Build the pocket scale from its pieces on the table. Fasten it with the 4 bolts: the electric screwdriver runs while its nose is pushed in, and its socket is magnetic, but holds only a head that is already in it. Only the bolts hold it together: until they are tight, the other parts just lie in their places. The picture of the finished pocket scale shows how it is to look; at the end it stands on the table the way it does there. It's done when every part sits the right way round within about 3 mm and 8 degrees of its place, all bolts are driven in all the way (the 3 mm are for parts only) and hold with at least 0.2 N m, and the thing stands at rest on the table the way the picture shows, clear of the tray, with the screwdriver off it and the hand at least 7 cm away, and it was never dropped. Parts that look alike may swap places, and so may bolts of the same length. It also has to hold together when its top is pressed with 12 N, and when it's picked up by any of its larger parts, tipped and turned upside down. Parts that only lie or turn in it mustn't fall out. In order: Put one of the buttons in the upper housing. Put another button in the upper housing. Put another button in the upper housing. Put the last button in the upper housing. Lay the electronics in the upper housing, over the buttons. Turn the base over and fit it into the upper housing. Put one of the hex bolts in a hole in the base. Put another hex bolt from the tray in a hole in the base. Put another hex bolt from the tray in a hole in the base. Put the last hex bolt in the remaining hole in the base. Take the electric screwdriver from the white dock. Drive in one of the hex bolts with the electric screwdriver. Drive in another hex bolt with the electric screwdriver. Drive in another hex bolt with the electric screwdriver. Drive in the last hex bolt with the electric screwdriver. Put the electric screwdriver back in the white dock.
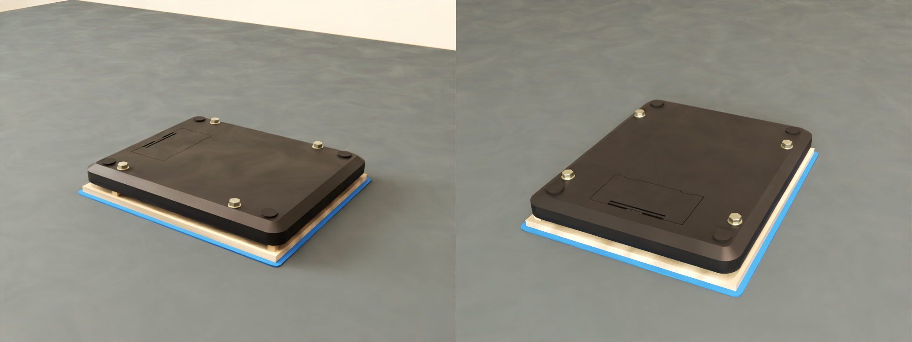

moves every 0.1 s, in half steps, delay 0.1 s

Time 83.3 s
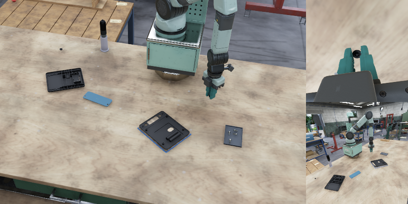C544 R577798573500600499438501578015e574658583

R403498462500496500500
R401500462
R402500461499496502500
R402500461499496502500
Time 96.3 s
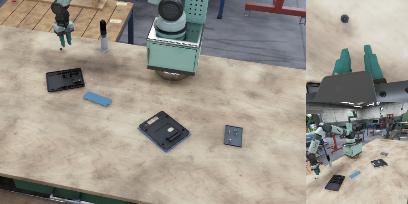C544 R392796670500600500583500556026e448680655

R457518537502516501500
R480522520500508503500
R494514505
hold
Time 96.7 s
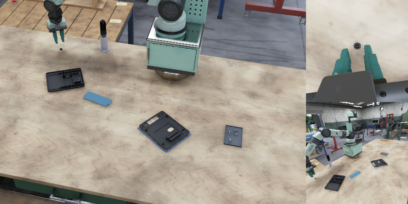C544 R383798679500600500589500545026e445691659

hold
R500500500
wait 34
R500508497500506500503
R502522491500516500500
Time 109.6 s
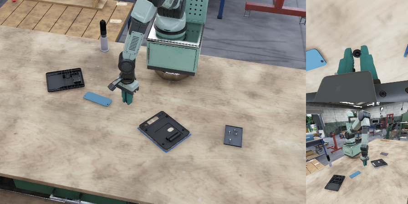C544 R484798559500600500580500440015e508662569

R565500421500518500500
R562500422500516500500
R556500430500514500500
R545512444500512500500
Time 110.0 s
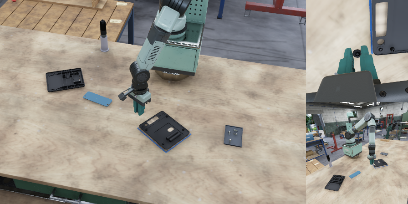C544 R498798543500600500572500431015e530667562

R532524461500510500500
R517530480
R508528493
R501518498
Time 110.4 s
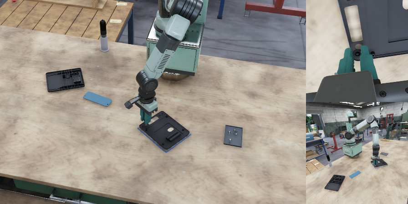C544 R504802536500600500568501427015e538673559

R500506500498500499500
hold
hold
hold
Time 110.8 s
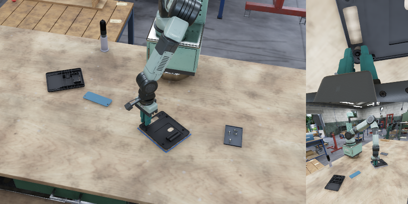C544 R504804535500600500568500427015e537674558

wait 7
R500502497
R501504496
R500506497
R500508500
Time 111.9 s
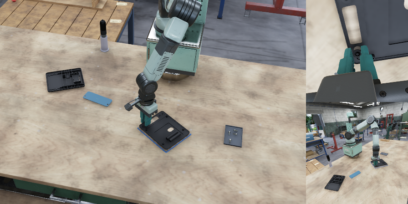C544 R504805535500600500568500427015e537675558

R500508500
R500506500
R501504498
R501504498500500500506
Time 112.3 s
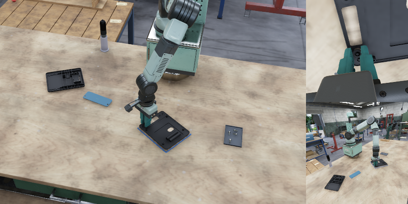C544 R504806535500600500568500427015e537676557

hold
R500500500
hold
hold
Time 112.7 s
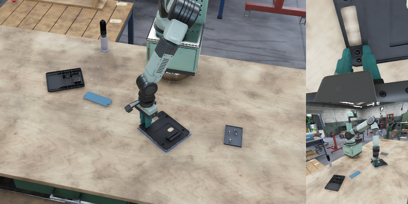C544 R504807535500600500568500427021e537676557

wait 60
R500492500
R500480500500500500540
R488468509500488500540
R473462522500472500537
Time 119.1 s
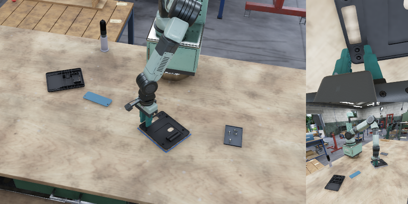C544 R504805535500600500568500427025e537675558

R456470535500454500500
R444484540500440500500
R439496544500436500500
R438498546500436500500
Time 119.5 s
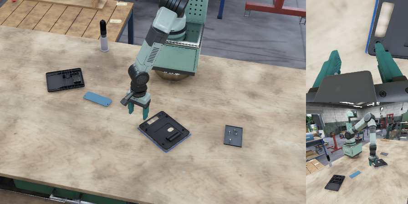C544 R493798542500600499590500457062e527668562

R438498546500434500500
R438500548502432501500
R435500549502432501500
R435500546500434500500
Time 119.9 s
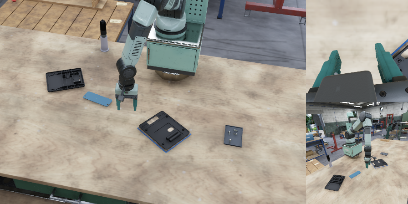C544 R480798552499600500600501504062e510664567

R438500546500434500500
R438500548500434500500
R438498548500434500500
R437498547500434500500
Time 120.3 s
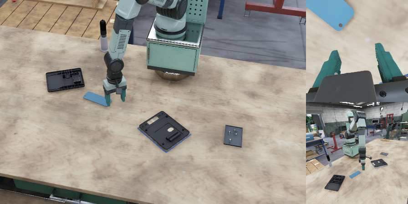C544 R467798562499600500586501551062e493663575

R438500546500434500500
R441500545500438500500
R451500538500450500500
R469502524500466500500
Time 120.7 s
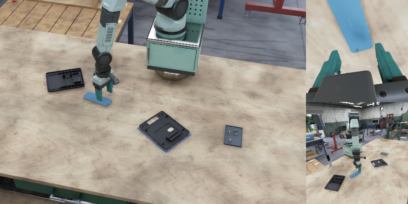C544 R453798572499600499554501584062e480663586

R484502515500480500500
hold
hold
hold
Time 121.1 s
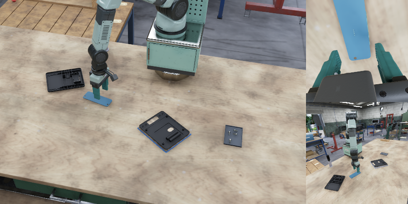C544 R450798575500600499542501591062e475663590

hold
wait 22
R497510500
R494520501
R491532506
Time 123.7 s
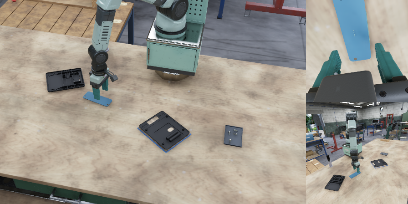C544 R450799575500600499543501590062e475664589

R487536508
R490536507
R493528502
R497518500
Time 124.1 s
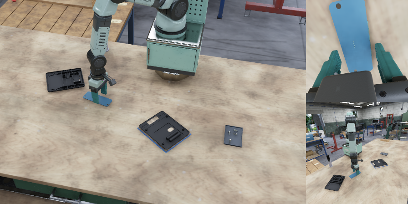C544 R448807576500600499543501590062e470670589

R500514500
R500510500
R500506500
hold
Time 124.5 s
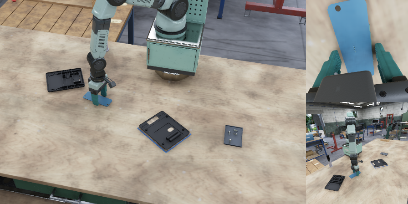C544 R448810576500600499543501590062e469673588

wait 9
R500500500500500500497
hold
R500500500500500500497
hold
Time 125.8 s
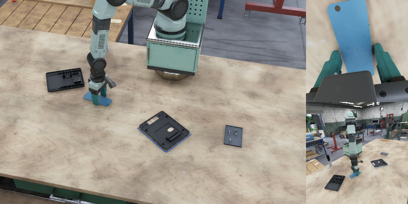C544 R448810576500600499543501590059e469673588

R500500500500500500497
hold
R500500500500500500497
hold
R500500500500500500497
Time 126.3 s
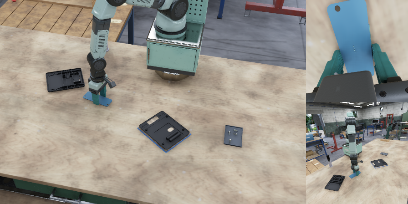C544 R448810576500600499543501590052e469673588

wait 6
Re508502489
hold
hold
R500498500
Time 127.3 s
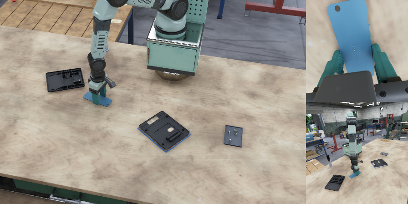C544 R448810576500600499543501590052e470673587

R500486500
R502470497
R509448492500496500500
R522438484500488500500
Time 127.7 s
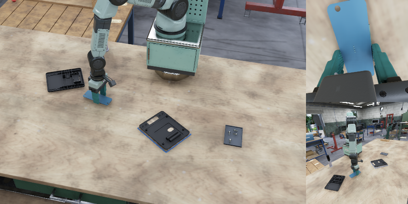C544 R448807576500600499543501590052e471670587

R549454472502474501500
R576478462503462500500
R590494458501456498500
R590498458500454500500
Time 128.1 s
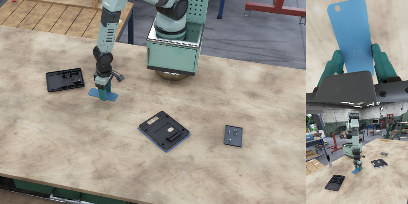C544 R458798570499600500526500596052e482662584

R591502456500454500500
R589502452500456500500
R588502454500456500500
R588500454498456499500
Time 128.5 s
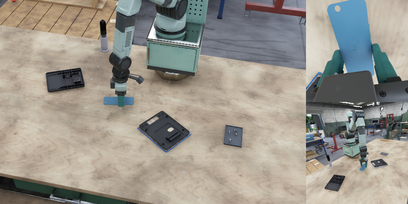C544 R475798562500600500497500600052e493660577

R588498456498456499500
R591498456500454500500
R593498457500454500500
R587498458501456498500
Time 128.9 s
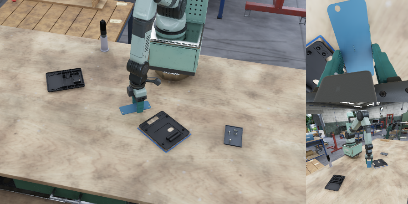C544 R496797551500600499461501592052e507660571

R573502463500464500500
R561508469500470500500
R541522479500480500500
R525532487500488500500
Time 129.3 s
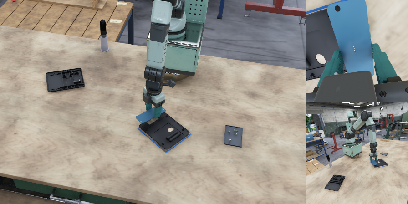C544 R513798543500600499437500577052e520661567

R512534494500494500500
R504526498
R500516500
R500504500498500499500
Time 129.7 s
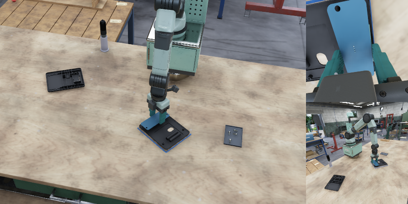C544 R517805541500600500432500573052e522667563

R500500500
hold
hold
hold
hold
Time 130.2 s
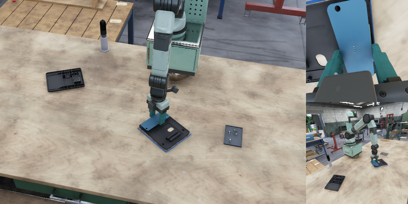C544 R516805541500600499432501573052e521668563

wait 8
R499500502
R499500504
R500502503
R500504500
R500506500
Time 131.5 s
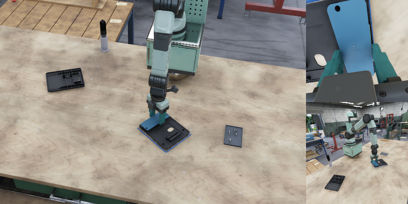C544 R516806542500600499432501573052e520668563

R500506500
R500504500
R500504500
hold
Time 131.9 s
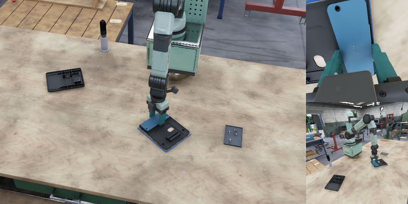C544 R516806542500600499432501573052e520668562

hold
hold
hold
hold
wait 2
